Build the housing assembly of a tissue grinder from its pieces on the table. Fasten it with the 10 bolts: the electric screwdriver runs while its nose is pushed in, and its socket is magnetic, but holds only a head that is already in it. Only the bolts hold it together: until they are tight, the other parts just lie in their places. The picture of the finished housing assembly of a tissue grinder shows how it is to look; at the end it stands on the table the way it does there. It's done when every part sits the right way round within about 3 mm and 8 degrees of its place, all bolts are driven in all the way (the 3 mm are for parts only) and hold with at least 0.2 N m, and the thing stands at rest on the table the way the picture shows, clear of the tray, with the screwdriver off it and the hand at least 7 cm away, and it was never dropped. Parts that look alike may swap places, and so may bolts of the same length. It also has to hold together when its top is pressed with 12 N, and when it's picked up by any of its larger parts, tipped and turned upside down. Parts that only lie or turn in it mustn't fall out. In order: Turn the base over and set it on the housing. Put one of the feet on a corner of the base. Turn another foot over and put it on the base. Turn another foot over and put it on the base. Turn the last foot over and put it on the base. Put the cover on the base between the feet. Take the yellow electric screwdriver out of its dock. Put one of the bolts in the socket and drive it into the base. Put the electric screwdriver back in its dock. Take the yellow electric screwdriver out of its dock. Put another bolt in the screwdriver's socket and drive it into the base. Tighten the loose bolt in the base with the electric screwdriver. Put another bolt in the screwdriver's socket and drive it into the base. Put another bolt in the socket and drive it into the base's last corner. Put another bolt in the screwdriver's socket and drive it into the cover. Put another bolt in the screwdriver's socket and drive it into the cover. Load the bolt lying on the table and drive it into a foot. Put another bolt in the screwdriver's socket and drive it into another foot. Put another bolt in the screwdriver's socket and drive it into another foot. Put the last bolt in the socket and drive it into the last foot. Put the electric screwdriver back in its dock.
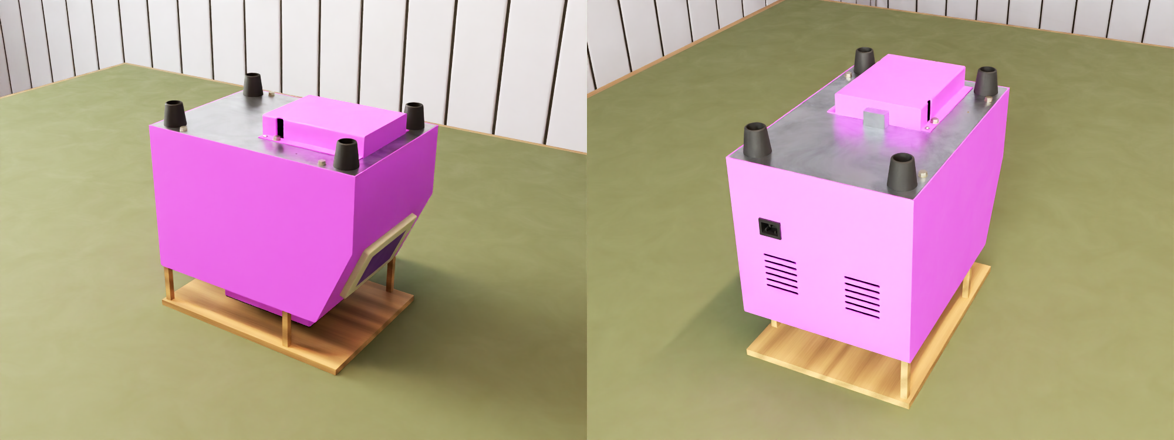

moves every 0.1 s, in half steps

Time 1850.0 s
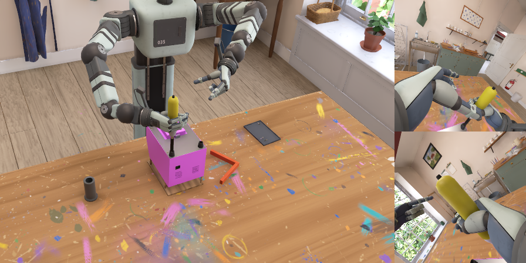C539 R505723537593494535535499406000t512547597i518538603m504533601r491536601e420708600 L518702545417534456453499589061t512511603i513411604m505463562r492466555e567683657

hold
hold
hold
hold
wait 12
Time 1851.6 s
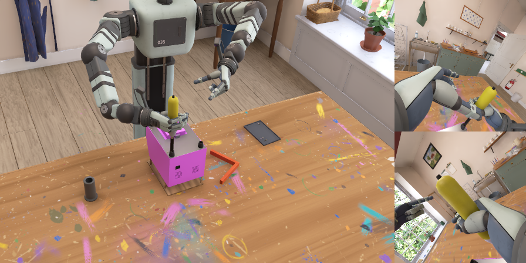C539 R505723537593494535535499406000t512547597i518538603m504533601r491536601e420708600 L518702545417534456453499589061t512511603i513411604m505463562r492466555e567683657

hold
hold
hold
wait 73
R503496506
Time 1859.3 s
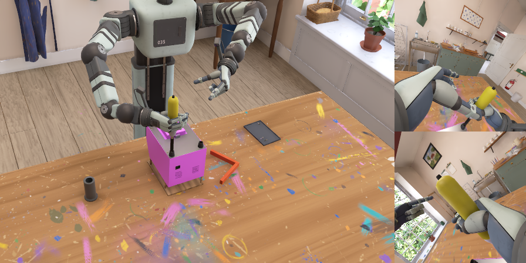C539 R505723537593494535535499406000t512547597i518538603m504533601r491536601e420708600 L518702545417534456453499589061t512511603i513411604m505463562r492466555e567683657

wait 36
R500496504
hold
hold
hold
hold
hold
hold
hold
hold
hold
hold
hold
hold
hold
hold
hold
hold
hold
hold
hold
hold
hold
hold
hold
hold
hold
hold
hold
hold
hold
hold
hold
hold
hold
hold
hold
R499496506
hold
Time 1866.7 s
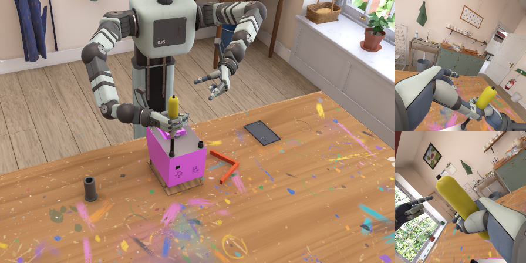C539 R505723537593494535535499406000t512547597i518538603m504533601r491536601e420708600 L518702545417534456453499589061t512511603i513411604m505463562r492466555e567683657

hold
hold
hold
hold
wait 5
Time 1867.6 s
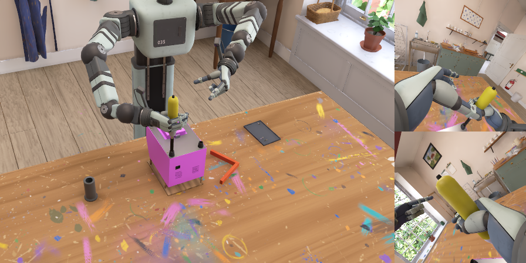C539 R505723537593494535535499406000t512547597i518538603m504533601r491536601e420708600 L518702545417534456453499589061t512511603i513411604m505463562r492466555e567683657

hold
hold
hold
hold
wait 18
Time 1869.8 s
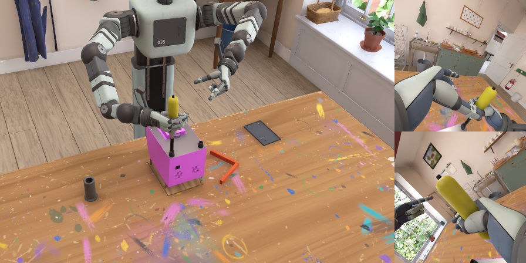C539 R505723537593494535535499406000t512547597i518538603m504533601r491536601e420708600 L518702545417534456453499589061t512511603i513411604m505463562r492466555e567683657

hold
hold
hold
hold
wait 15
